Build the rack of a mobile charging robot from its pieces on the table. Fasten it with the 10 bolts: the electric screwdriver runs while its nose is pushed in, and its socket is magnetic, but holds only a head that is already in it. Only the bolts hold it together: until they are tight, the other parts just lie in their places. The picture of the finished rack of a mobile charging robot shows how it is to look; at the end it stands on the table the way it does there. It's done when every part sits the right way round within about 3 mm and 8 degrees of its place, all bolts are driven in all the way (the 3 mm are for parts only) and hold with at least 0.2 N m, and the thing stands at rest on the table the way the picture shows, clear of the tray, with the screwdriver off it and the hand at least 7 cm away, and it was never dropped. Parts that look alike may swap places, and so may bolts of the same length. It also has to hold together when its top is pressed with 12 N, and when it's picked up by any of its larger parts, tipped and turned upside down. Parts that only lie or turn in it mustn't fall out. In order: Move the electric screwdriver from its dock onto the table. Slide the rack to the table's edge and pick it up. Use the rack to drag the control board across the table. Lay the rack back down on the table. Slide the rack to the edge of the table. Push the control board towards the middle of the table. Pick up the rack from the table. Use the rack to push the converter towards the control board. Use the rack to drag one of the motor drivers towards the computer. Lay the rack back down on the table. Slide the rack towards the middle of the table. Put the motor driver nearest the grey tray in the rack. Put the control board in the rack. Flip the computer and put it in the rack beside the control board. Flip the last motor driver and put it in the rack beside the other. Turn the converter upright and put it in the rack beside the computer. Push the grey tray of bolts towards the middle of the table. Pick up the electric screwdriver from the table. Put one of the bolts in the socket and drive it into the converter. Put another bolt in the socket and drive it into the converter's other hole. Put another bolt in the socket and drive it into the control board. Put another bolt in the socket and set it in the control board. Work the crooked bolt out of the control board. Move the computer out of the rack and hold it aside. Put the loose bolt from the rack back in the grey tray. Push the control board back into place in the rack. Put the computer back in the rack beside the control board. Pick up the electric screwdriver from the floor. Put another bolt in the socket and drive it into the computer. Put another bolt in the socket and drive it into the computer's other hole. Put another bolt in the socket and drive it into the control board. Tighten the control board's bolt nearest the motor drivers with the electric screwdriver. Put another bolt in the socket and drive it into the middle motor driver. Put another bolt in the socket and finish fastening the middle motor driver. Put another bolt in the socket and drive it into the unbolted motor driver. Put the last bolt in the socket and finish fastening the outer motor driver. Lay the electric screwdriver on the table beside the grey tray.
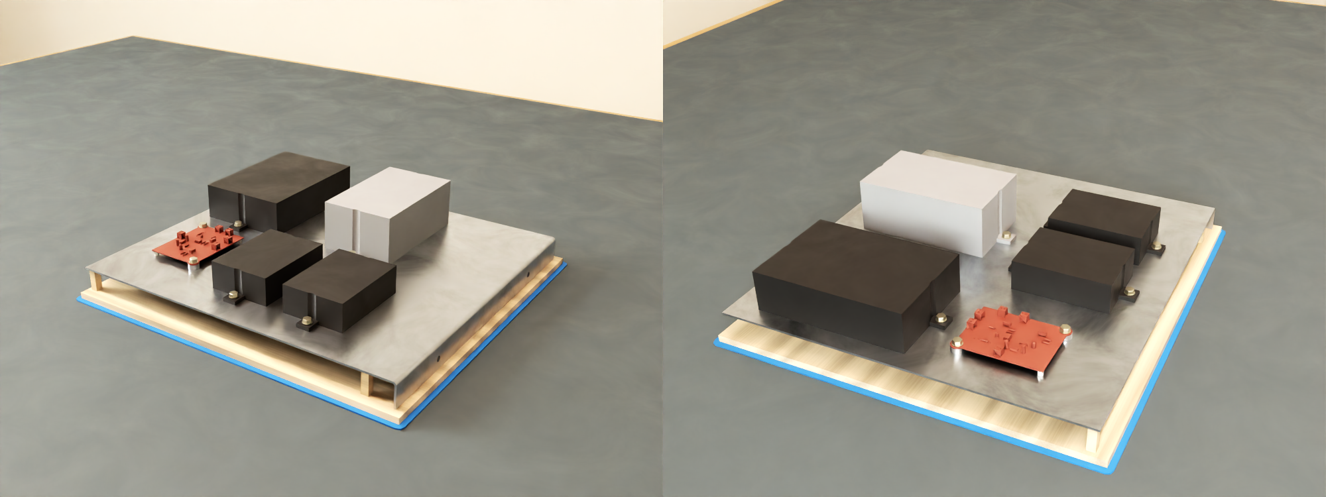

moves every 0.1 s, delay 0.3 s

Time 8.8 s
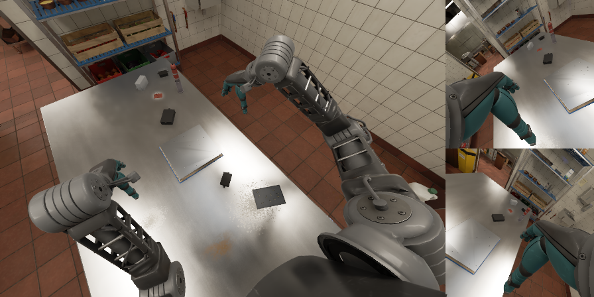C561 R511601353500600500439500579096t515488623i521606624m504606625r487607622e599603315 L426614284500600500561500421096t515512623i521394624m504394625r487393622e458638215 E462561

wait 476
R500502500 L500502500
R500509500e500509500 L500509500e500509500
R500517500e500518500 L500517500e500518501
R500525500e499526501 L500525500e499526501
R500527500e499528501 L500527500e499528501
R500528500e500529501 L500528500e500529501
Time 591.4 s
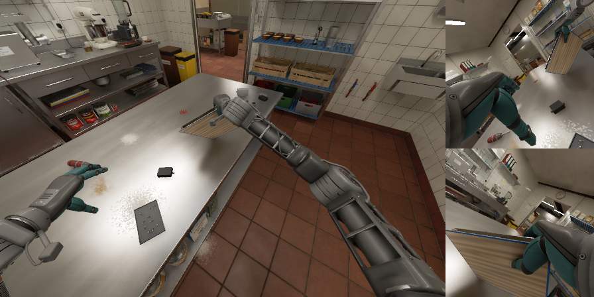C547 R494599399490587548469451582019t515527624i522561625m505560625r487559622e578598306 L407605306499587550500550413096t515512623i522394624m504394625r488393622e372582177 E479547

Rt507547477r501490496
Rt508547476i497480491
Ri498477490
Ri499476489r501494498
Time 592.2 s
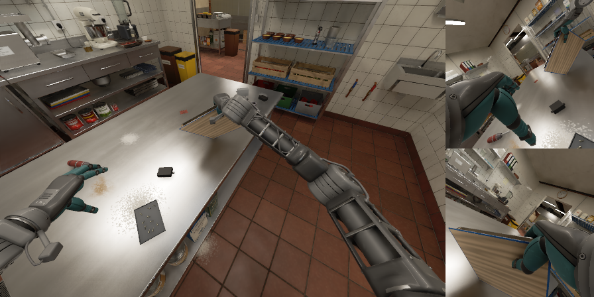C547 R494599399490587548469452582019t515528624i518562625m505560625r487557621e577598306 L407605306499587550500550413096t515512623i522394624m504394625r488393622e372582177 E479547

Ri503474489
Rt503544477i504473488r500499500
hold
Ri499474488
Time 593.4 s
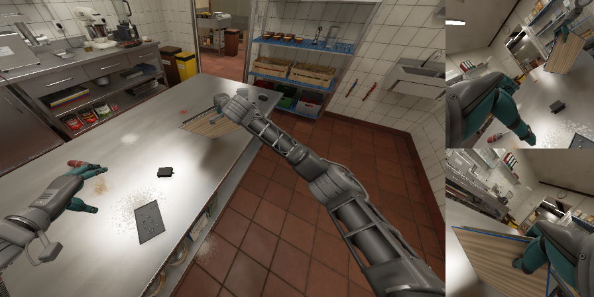C547 R494599399490587548469452582018t515528624i518563625m505561625r487558622e577598306 L407605306499587550500550413096t515512623i522394624m504394625r488393622e372582177 E479547

hold
hold
Ri502473488
hold
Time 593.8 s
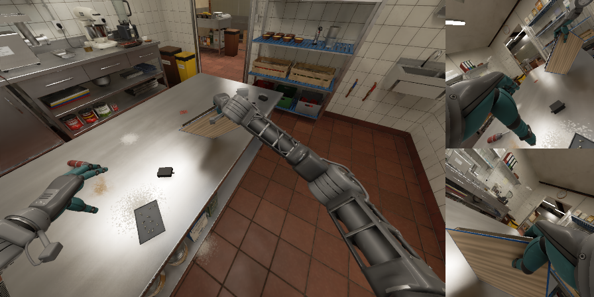C547 R494599399490587548469452582018t515528624i520562625m505561625r487559622e577598306 L407605306499587550500550413096t515512623i522394624m504394625r488393622e372582177 E479547

Rt502544478i501473488
Rt502544477i497476489
Ri496477490
Rt504545477
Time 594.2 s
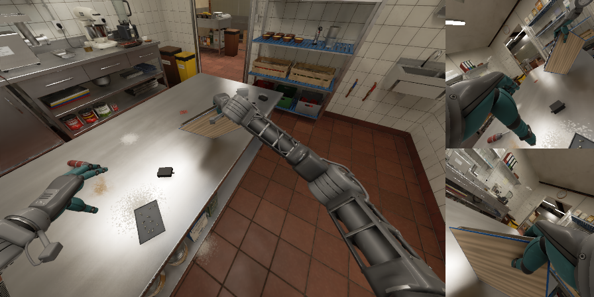C547 R494598399490587548469452582019t516528624i523562625m505561625r487558622e577598306 L407605306499587550500550413096t515512623i522394624m504394625r488393622e372582177 E479547

Ri498476489
Ri503474488
Rm500490496
Ri496477489
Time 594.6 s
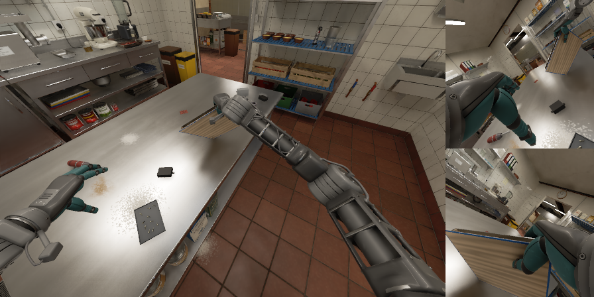C547 R494599399490587548469452582018t513528624i516562625m505561625r487559622e577598306 L407605306499587550500550413096t515512623i522394624m504394625r488393622e372582177 E479547

Rt505545477i496478490
Rt506545477i498477489
Ri501475489
Ri502474488
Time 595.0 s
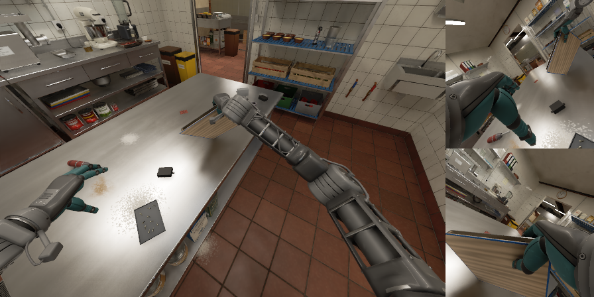C547 R494598399490587548469451582019t514528624i522561625m505561625r487560622e577598306 L407605306499587550500550413096t515512623i522394624m504394625r488393622e372582177 E479547

Ri500475489
Ri496477490
Ri499476489
hold
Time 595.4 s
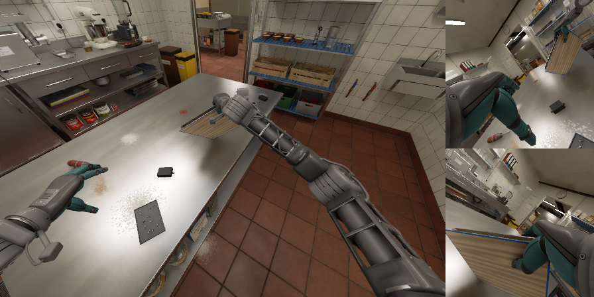C547 R494598399490587548469452582019t515527624i524561625m504561625r487560622e577598306 L407605306499587550500550413096t515512623i522394624m504394625r488393622e372582177 E479547

Ri491480491
Ri490485493m500491496r501491497
Ri492482492
Rt506546476i497478490
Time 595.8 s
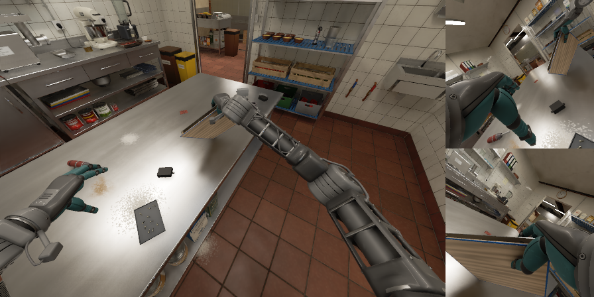C547 R494598399490587548469452582018t515526625i530557624m504560625r487562623e577598306 L407605306499587550500550413096t515512623i522394624m504394625r488393622e372582177 E479547

Ri498476489
Rt504545477
Ri494478490
Ri503476489
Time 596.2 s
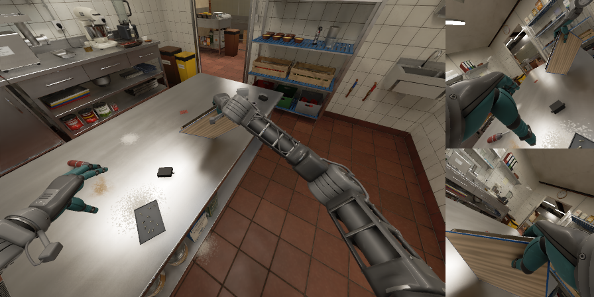C547 R494598399490587548469452582019t516527624i525561625m504561625r487560622e577598306 L407605306499587550500550413096t515512623i522394624m504394625r488393622e372582177 E479547

Ri502473488r501497499
Rt500544477i496474488
Rr501495498
Rt501544477
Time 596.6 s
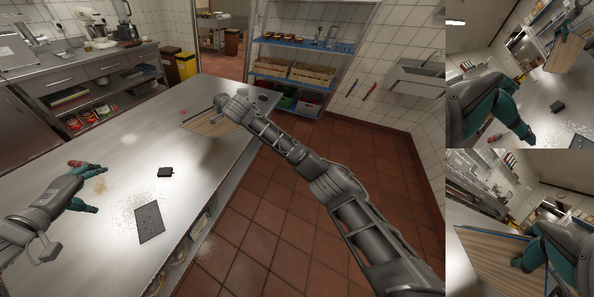C547 R494598399490587548469452582018t519528624i524562625m504560625r487557621e577598306 L407605306499587550500550413096t515512623i522394624m504394625r488393622e372582177 E479547

Rt501544477
hold
Rt501544477
hold
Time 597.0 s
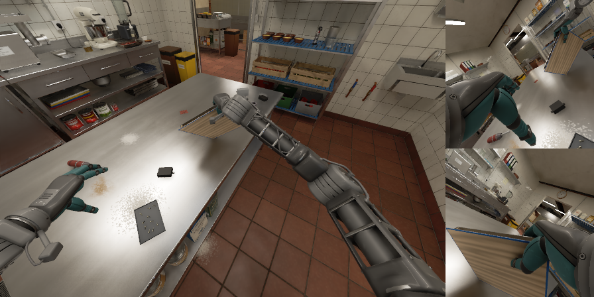C547 R494598399490587548469452582018t518528624i522562625m504560625r488558622e577598306 L407605306499587550500550413096t515512623i522394624m504394625r488393622e372582177 E479547

hold
Rt500544477
hold
hold
Rr500495498
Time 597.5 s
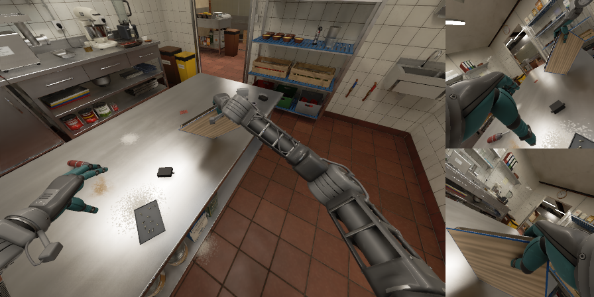C547 R494598399490587548469452582018t518528624i522562625m504560625r488558622e577598306 L407605306499587550500550413096t515512623i522394624m504394625r488393622e372582177 E479547

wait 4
Rt500544477
Rm501490496
hold
hold
hold
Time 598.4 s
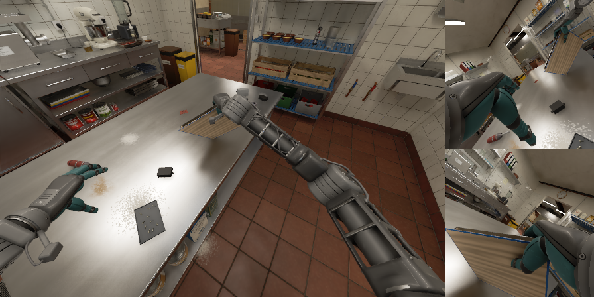C547 R494598399490587548469452582018t517528624i522562625m504561625r487559622e577598306 L407605306499587550500550413096t515512623i522394624m504394625r488393622e372582177 E479547

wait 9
Rr501494498
hold
Ri497474488
Rt500544477
hold
hold
hold
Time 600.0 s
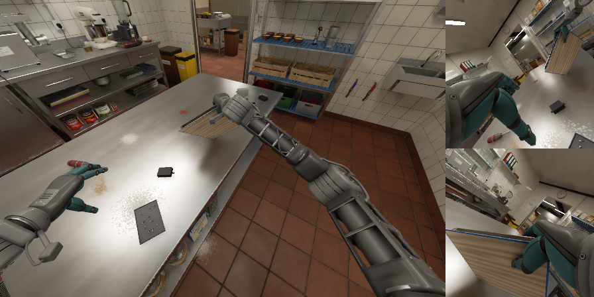C547 R494598399490587548469452582018t516528624i523562625m504561625r487559622e577598306 L407605306499587550500550413096t515512623i522394624m504394625r488393622e372582177 E479547

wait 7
Ri497474487
hold
Ri498474488
Ri501475489
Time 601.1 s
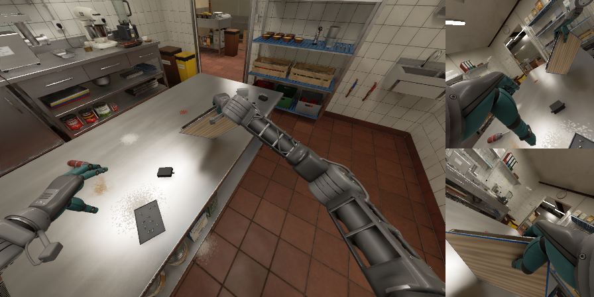C547 R494598399490587548469451582018t515528624i523561625m504561625r487560622e577598306 L407605306499587550500550413096t515512623i522394624m504394625r488393622e372582177 E479547

hold
hold
hold
hold
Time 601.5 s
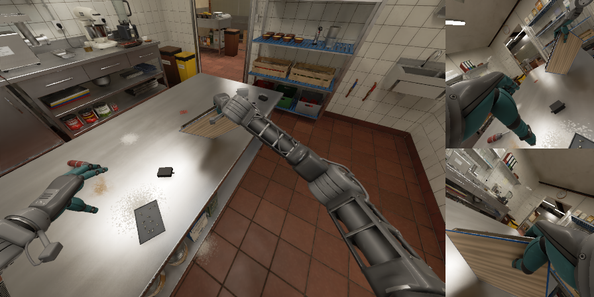C547 R494598399490587548469451582018t515528624i519562625m504561625r487559622e577598306 L407605306499587550500550413096t515512623i522394624m504394625r488393622e372582177 E479547

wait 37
Re495509498
Re489517496
Rt502544478e485521495
Re484519494
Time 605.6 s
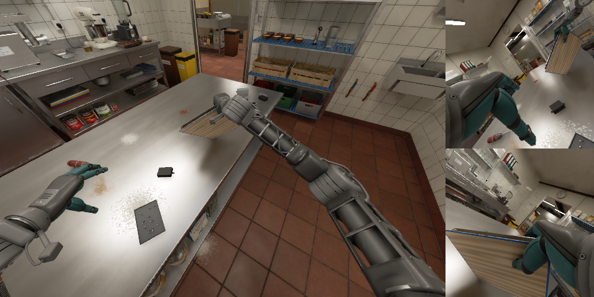C547 R494598399490587548469451582018t515528624i519562625m504561625r487559622e577598306 L407605306499587550500550413096t515512623i522394624m504394625r488393622e372582177 E479547

Re483518493
R500499501
hold
hold
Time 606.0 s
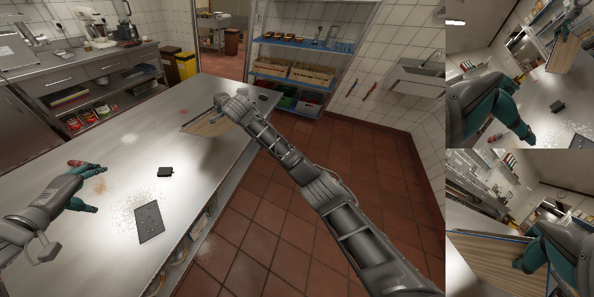C547 R498598394490587548469452582018t515528624i519562625m504561625r487559622e575605299 L410604302499587550499550413096t515512623i522394624m504394625r488393622e375582173 E479547

hold
hold
hold
hold
